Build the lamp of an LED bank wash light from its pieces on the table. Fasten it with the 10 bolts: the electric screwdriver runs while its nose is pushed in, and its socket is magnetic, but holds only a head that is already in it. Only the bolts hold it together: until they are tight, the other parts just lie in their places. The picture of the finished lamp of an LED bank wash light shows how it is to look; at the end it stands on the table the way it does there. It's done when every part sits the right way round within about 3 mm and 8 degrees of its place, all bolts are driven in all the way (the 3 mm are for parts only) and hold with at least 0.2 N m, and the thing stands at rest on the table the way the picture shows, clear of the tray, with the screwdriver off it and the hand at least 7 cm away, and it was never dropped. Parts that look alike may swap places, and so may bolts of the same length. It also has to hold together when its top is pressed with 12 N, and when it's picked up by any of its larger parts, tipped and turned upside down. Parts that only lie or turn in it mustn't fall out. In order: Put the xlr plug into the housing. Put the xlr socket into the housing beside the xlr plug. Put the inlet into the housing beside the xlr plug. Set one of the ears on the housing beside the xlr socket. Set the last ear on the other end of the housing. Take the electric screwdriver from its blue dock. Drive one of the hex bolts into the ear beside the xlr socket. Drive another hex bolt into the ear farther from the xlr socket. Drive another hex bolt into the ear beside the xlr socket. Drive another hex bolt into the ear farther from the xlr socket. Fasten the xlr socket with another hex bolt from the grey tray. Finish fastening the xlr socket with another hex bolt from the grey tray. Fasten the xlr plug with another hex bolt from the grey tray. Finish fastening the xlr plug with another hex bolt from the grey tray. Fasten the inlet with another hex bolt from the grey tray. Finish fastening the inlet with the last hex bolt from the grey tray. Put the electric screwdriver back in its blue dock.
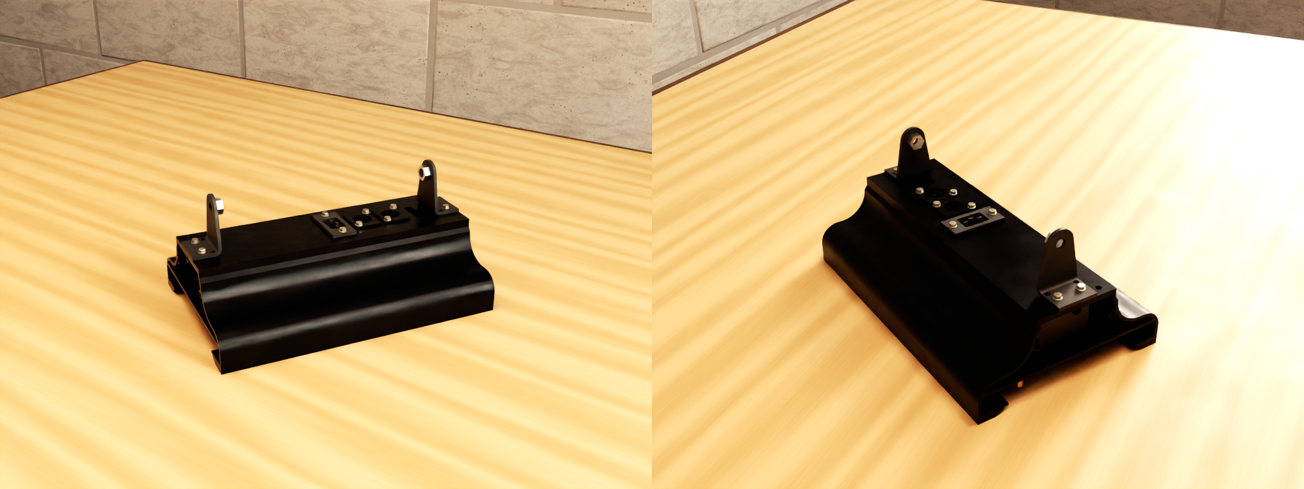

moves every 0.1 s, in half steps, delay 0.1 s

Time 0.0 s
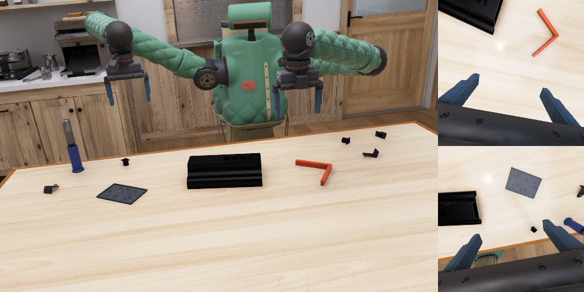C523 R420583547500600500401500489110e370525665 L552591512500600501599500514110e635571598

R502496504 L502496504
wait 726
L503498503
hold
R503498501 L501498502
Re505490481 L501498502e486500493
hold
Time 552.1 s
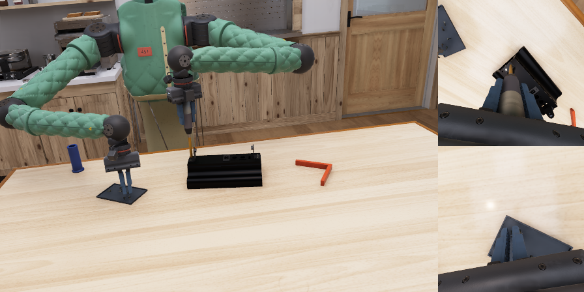C523 R413651515506597475403500477007e296593586 L464607555499600501584500554031e572568617

hold
hold
Le492522497
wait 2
L499498503
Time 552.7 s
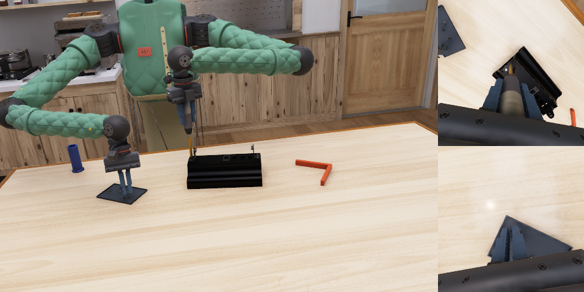C523 R413651515506597475403500477007e296593586 L464607555499600501584500554031e572570617

L499500503
L499504503
L499508503
L499508503
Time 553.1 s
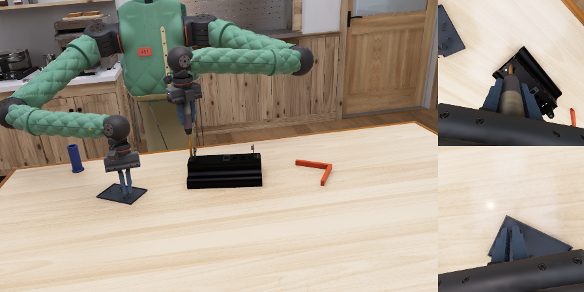C523 R413651515506597475403500477007e296593586 L464607555499600501584500554031e572570617

L501508502
L501506502
hold
hold
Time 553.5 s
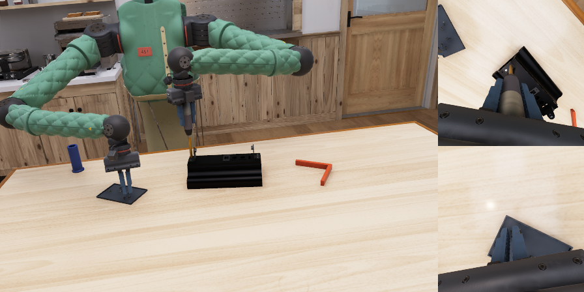C523 R413651515506597475403500477007e296593586 L464608555499600501584500554031e572570617

hold
hold
hold
hold
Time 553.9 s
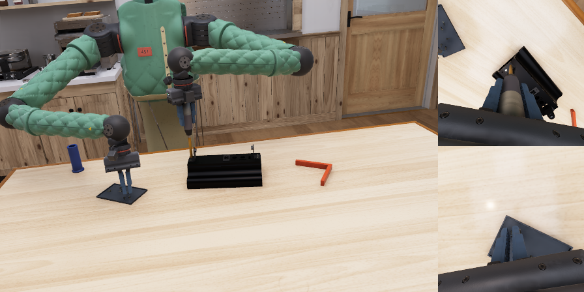C523 R413651515506597475403500477007e296593586 L464608555499600501584500554031e572570617

hold
hold
L499506503
hold
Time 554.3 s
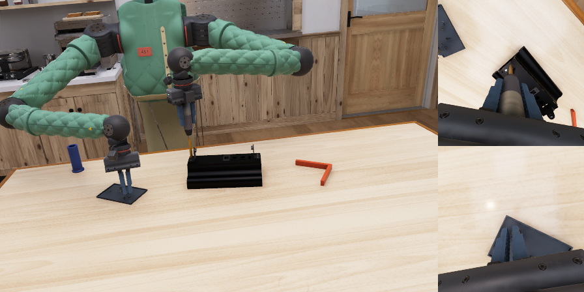C523 R413651515506597475403500477007e296593586 L464608555499600501584500554031e572570617

hold
hold
hold
hold
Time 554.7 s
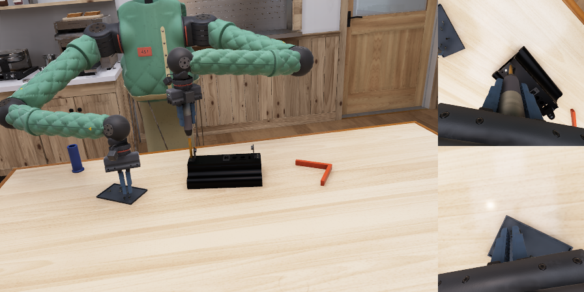C523 R413651515506597475403500477007e296593586 L464608555499600501584500554031e572570617

hold
L501506502
hold
hold
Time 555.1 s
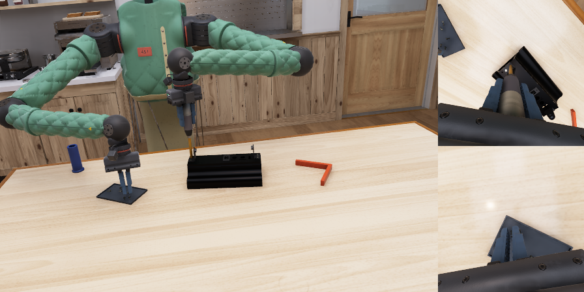C523 R413651515506597475403500477007e296593586 L464608555499600501584500554031e572570617

hold
hold
hold
L499506503
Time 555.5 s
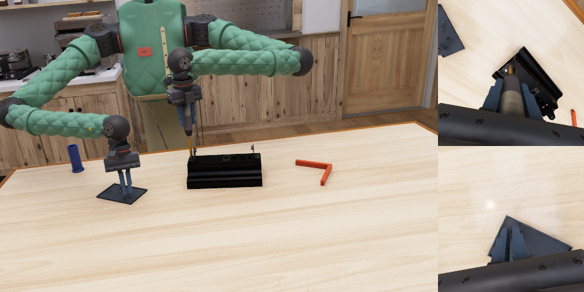C523 R413651515506597475403500477007e296593586 L464608555499600501584500554031e572571617

hold
hold
hold
hold
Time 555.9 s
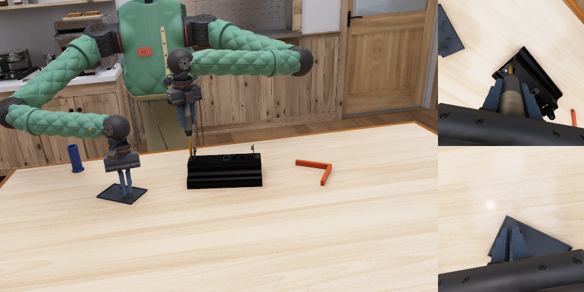C523 R413651515506597475403500477007e296593586 L464609555499600501584500554031e572571617

hold
hold
hold
hold
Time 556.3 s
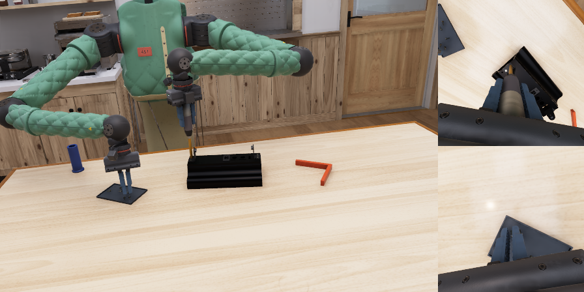C523 R413651515506597475403500477007e296593586 L464609555499600501584500554031e572571617

hold
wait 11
R501506502500494500500
R501516502500484500500
R501520502500486500500
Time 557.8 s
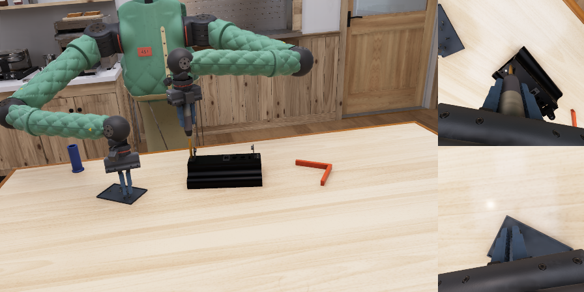C523 R413652515507597475403500474007e296593586 L464609555499600501584500554031e572571617

R501518502
R501512502
R501508502 L502506504
hold
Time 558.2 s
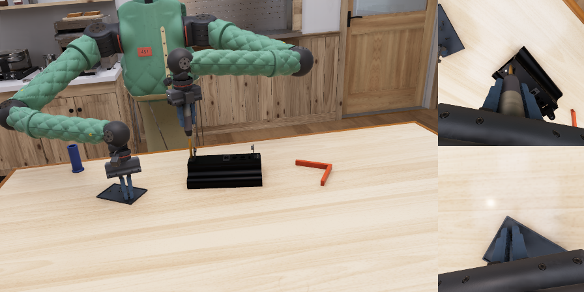C523 R413656515508597475405500469007e296594587 L464609555499600501584500554031e572571617

hold
hold
hold
hold
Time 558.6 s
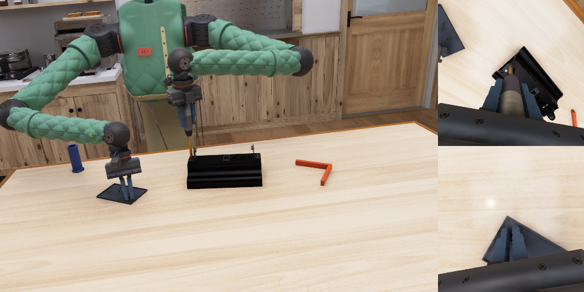C523 R413656515508597475405500470007e296595587 L464609555499600501584500554031e572571617

hold
hold
hold
hold
R501500502
R501502502
R501502502
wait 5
Re514528507
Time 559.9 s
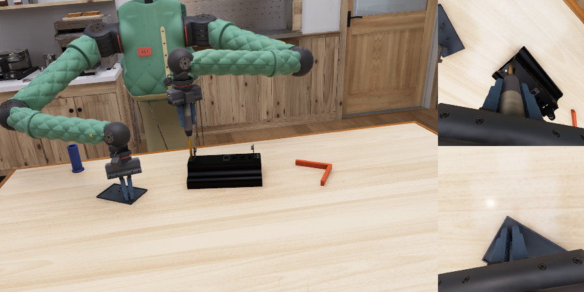C523 R413657515508597475405500470007e296595587 L464609555499600501584500554031e572571617

hold
hold
hold
hold
hold
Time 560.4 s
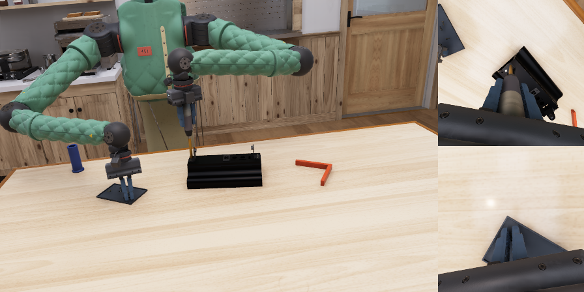C523 R413657515508597475405500470007e296598588 L464609555499600501584500554031e572570617

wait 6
R501502502500500500493
hold
hold
hold
R500500500 L499504503
R500496500 L501500502
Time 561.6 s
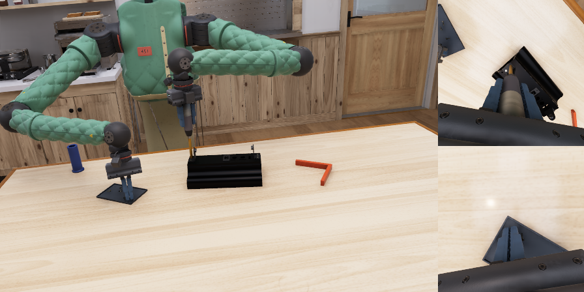C523 R413657515508597476405500470002e297598588 L464609555499600501584500554031e572571617

R498488501 L501494502
R499476503 L502488504
R501468502 L500478504
R501472502 L502462504
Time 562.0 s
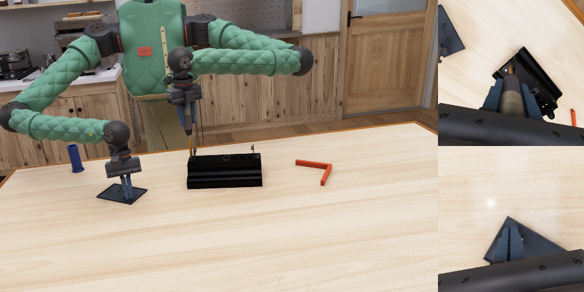C523 R413655515508597476405500470002e296597588 L464608555499600501584500554031e572570617

R500480504 L502452504
L499458503
L499470503
R500498500 L498484501
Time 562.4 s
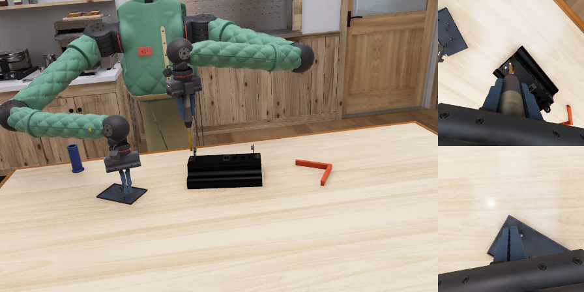C523 R413651515508597475405500470002e296596587 L464600555499600501584500554031e572566616

hold
hold
hold
hold
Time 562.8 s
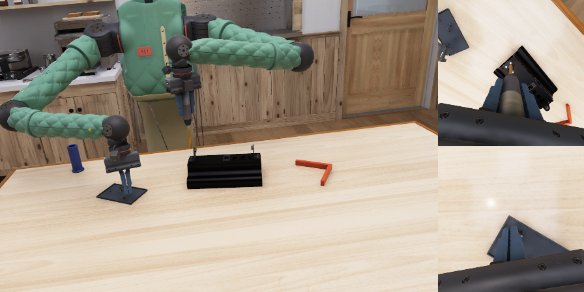C523 R413651515508597476405500470002e296596587 L464598555499600501584500554031e572566616

hold
hold
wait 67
R499496503502500499500 L499492503
R495496504506506498500 L499486503
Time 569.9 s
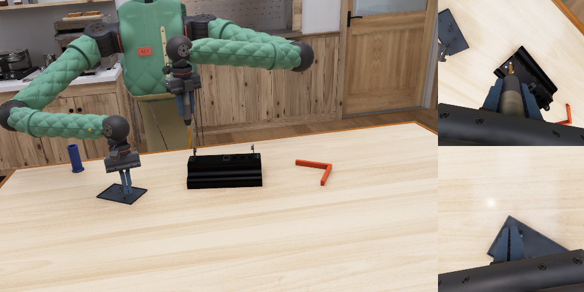C523 R413651515508597476405500470002e296596587 L464598555499600501584500554031e572566616

R492496508510512493500 L499476503e500478494
R489496511519520490500 L496464502498498501500e501458491
R487494514528528488500e507512501 L489456500496496502500
R487490514532532489500 L471460499493494505500
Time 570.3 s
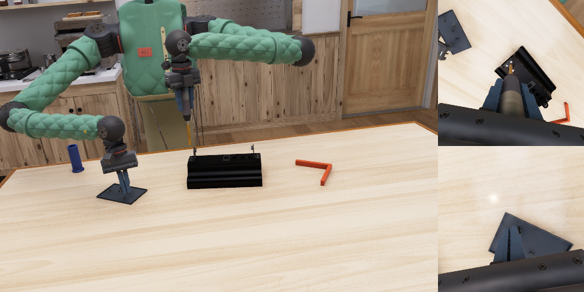C523 R412651517511598486402508482002e295597588 L464593555499600500584501555031e572560615

R485490515532534489500 L451470497489490509500
R485492515533534490500 L430488495486484513500
R485492515534532492500 L420502495482482514500
R485492517534532494500 L417512494481482517500
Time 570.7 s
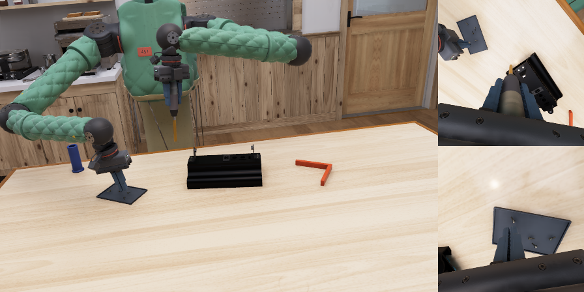C523 R408649520518598507402517510002e295599590 L451589553492599491578512562031e568559611

R485490515536532498500 L419518493481482517500
R485486515537530500500 L422524494480480519500
R487488516535530500500 L423532493481480521500
R487490514534528503500e513504495 L430536493483482520500
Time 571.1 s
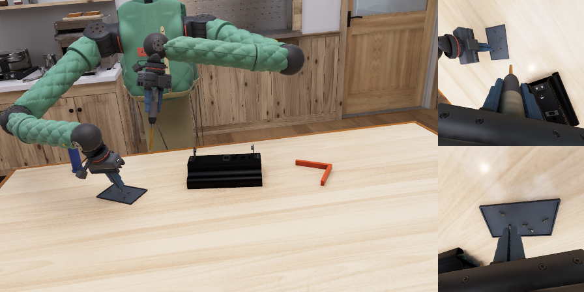C523 R404648523524593528408512538002e295602591 L433595551481595475565531569031e561566606

R488490514532526504500 L430542495483482520500
R491490510523520503500 L437546494484482520500
R495496509514510503500 L449544493487486516500
R498494505507504501500 L461540490490490513500
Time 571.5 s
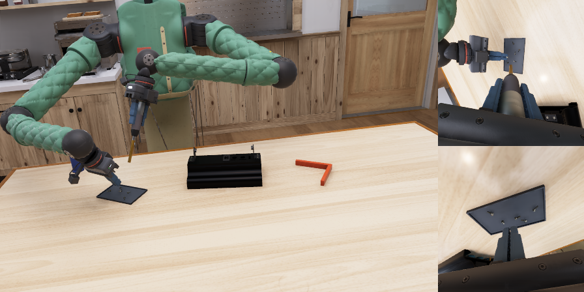C523 R402647526528586542416501554002e295602591 L418605549472588461550547573031e554577604

L474532489492494508500
L488520492
L497510497
hold
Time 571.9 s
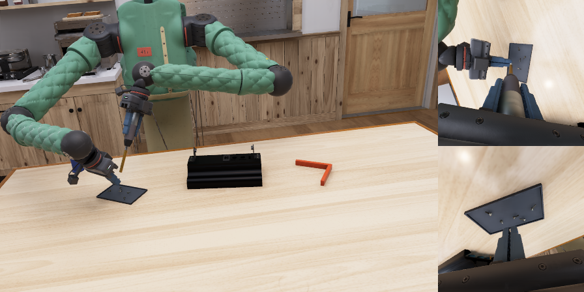C523 R401647526528585544417499555002e296602591 L413612546470585457545553572031e549585603

hold
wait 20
L500498500
L497506497502496504500
L494514496502492504500
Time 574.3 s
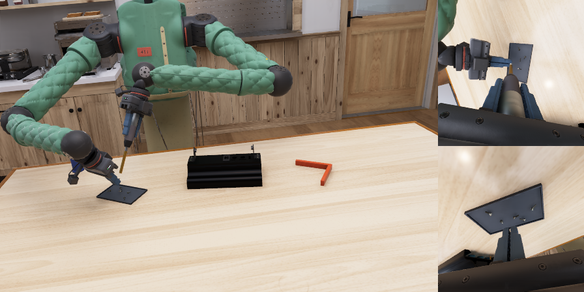C523 R401647526528586544416499555002e296602591 L413612546470585457545553572031e549585603

L497512497502492504500
L499506498502494504500
L502502499502494504500
L500500500502494504500
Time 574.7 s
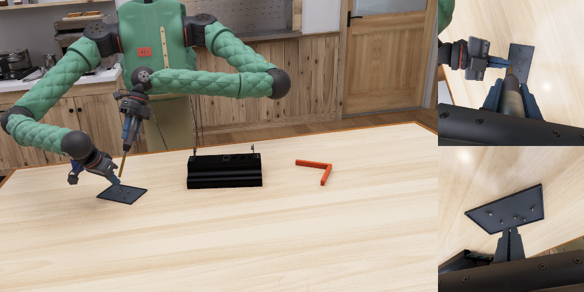C523 R401647526528585544416500555002e296602591 L411615544470585457539552576031e548588603

hold
hold
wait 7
L503496503
L503498503
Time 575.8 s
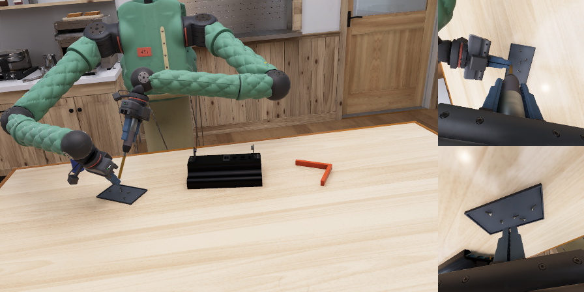C523 R401647526528586544416500555002e296602591 L411616544470585457537552577031e547589604

hold
L499498503498498501500
L498496501502492504500
L500494500502490506500
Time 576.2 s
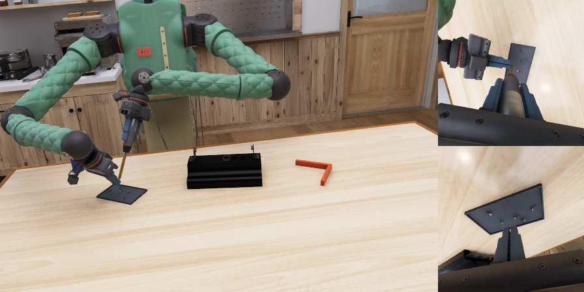C523 R401647526528586544416499555002e296602591 L411616544470585456536553577031e547589604

L502494499501498502500
L504496500496510495500
L505498502492516492500
L504498505492516492500
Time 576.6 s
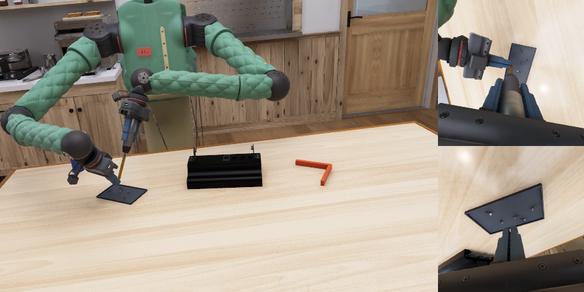C523 R401647526528585543417500555002e296602591 L411616543470585457536552577031e547589604

R501496502 L502498504497502499500
L499498503504488505500
L498498501506482508500
L500496500506482508500
